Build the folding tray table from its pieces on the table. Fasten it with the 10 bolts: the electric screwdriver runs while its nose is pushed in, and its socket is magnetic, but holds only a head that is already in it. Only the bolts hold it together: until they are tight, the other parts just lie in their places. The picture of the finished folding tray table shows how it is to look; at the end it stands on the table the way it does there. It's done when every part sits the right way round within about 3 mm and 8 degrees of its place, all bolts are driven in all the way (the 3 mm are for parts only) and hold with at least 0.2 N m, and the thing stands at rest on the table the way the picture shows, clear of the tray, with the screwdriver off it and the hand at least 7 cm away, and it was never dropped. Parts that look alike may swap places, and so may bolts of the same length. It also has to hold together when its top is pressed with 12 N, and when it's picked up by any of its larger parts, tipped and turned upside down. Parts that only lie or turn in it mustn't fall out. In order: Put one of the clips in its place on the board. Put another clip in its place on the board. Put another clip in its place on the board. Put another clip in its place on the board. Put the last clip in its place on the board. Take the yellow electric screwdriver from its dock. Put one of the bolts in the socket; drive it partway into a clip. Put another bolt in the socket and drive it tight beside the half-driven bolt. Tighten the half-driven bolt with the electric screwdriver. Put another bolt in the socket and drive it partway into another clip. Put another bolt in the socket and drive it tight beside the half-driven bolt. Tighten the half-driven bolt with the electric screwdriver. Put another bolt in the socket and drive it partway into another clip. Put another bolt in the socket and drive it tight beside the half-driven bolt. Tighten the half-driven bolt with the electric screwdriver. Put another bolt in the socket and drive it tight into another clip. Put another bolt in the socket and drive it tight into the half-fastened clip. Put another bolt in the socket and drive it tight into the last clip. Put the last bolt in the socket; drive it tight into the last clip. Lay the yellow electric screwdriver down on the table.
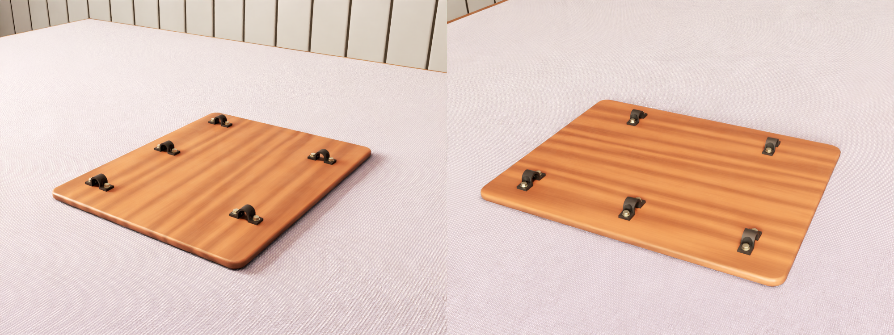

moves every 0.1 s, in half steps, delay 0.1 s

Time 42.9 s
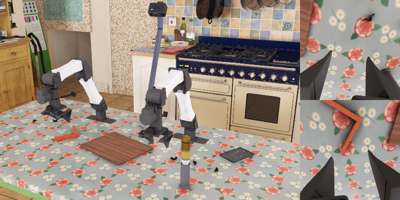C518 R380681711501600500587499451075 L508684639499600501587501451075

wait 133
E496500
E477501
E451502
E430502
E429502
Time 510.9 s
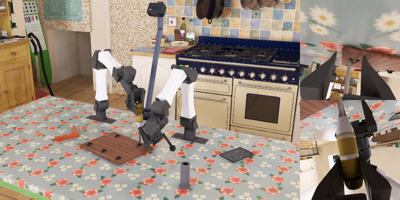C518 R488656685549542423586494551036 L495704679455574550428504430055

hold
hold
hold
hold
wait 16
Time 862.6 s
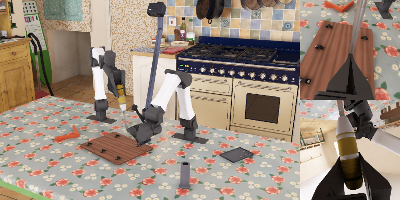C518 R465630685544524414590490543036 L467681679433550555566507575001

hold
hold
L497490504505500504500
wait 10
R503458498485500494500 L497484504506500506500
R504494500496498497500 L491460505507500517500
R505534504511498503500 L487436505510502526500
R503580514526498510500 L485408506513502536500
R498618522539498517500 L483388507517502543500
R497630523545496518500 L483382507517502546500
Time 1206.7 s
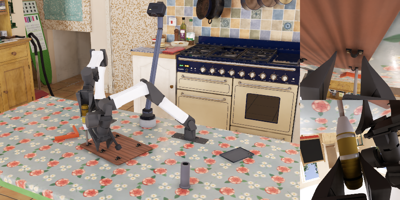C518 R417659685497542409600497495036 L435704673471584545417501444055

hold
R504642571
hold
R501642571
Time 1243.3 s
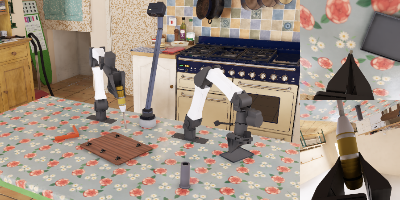C518 R465631685544526414590490542036 L584693637487597480579522557001

L379498472504498528500
L373502482507498528500
L369506487509500527500
L371506495510500526500
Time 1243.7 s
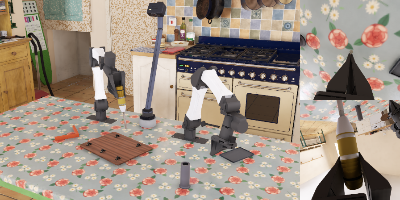C518 R465632685544526414590490542036 L564693632473595482575532558001

L374502497512500525500
L380502503514500524500
L380504508516500523500
L384506517518500524500
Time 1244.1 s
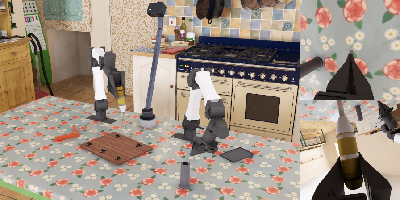C518 R465632685544526414590490542036 L540693631458590490569539560001

L387508524520500523500
L389508531523500521500
L390508537525502520500
L396508543526502518500
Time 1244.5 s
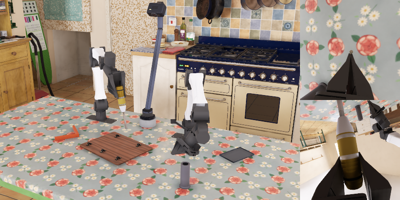C518 R465632685544526414590490542036 L519693636446584501564541565001

L397508549529502516500
L402504555531502515500
L406500558530502513500
L412496564532504512500
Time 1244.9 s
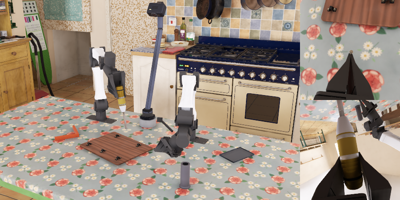C518 R465632685544526414590490542036 L499693646438576517561535571001

L417494568533504509500
L421492572535504505500
L427490574537504504500
L434490574536506503500
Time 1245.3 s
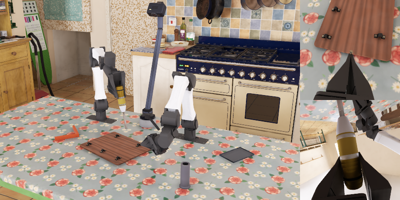C518 R465632685544526414590490542036 L482690660435567536562520576001

L440490577537506500500
L448490575534506499500
L456492568531506498500
L467490555522506499500
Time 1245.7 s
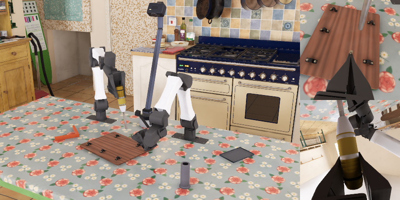C518 R465632685544526414590490542036 L472687672436558550565506576001

L475486537
L482486524504500503500
L487486517500500504500
L489484513
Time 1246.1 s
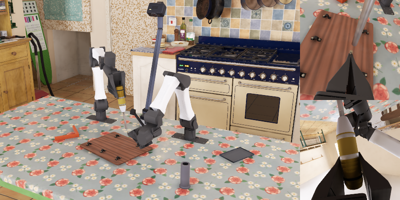C518 R465632685544526414590490542036 L468686679438555556566499575001

L489484509
hold
hold
hold
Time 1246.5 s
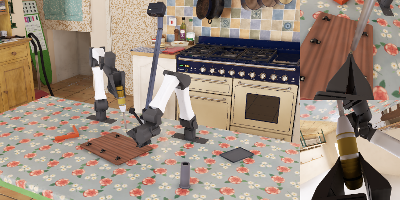C518 R465632685544526414590490542036 L467685680438555556567500575001

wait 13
L497488504497502506500
L499486503495502507500
L498486501492502507500
L499486503492504507500
L500490500497502506500
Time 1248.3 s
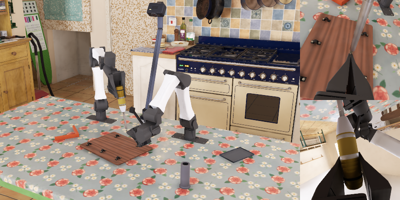C518 R465632685544526414590490542036 L467684680437555555567502574001

L497492502500502504500
L496490505503500505500
L497488502503500505500
L497488504504500507500
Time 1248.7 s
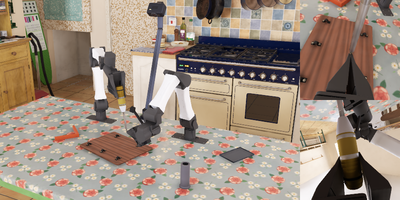C518 R465632685544526414590490542036 L467684680437554556567503574001

L497488502504500507500
L496490505
L497490504
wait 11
R507446496482498492500 L495480503505500509500
R507488496495498496500 L490460503507500517500
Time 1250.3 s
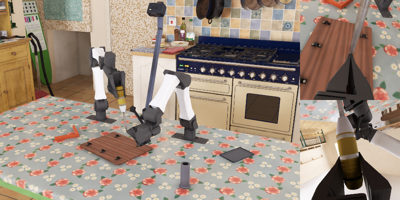C518 R465632685544526414590490542036 L467683680436552556567503574001

R505528502508498502500 L488442502508500523500
R505568509523498508500 L484418504511500533500
R501592513532498512500 L482404505514502538500
R500602516536496514500 L482402505515502540500
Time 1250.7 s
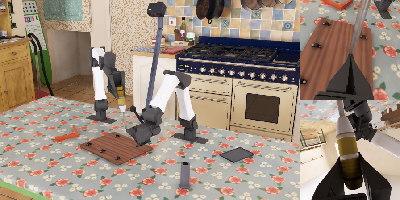C518 R465632685544527414590489542036 L466682680435551557567503574001

R500584512527498512500 L483414503512500534500
R499542503515500506500 L487436501508500526500
R501502497501500502500 L490460499504500516500
R503462494488500495500 L495480498500500509500
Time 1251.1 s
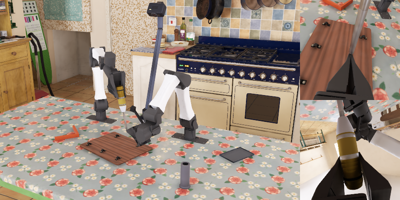C518 R465632685544526414590489543036 L467682680435551557567503574001

R502444492482500492500 L495490498500500504500
R505442493482500492500 L495490498
hold
R503442494482500492500
R503442494
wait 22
L496490497500500504514
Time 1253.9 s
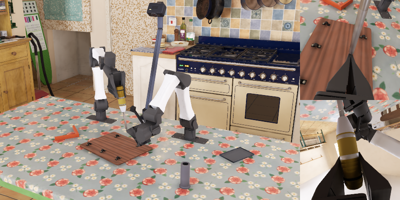C518 R465632685544526414590490543036 L467682680436552556567503574001

L496490497500500504509
hold
hold
hold
